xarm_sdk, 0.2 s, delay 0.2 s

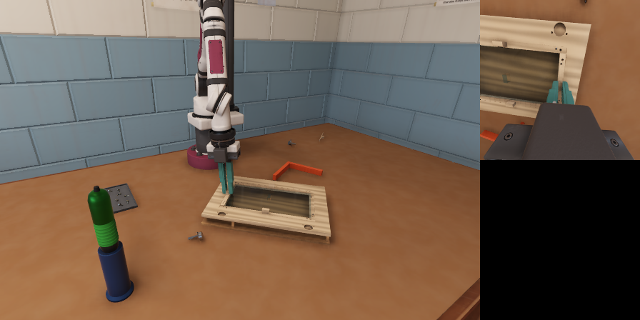R 301 -84 48, 6 7 -100, -69 -72 -9, 7. Camera 873 -397 426, -78 48 -40, 52 86 2
arm.set_servo_cartesian([301.3, -84.2, 47.8, -174.8, 0.1, -43.9])
arm.set_gripper_position(72)

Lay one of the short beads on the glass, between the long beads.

arm.set_servo_cartesian([300.5, -83.7, 45.3, -176.3, -0.6, -43.9])
arm.set_gripper_position(0)
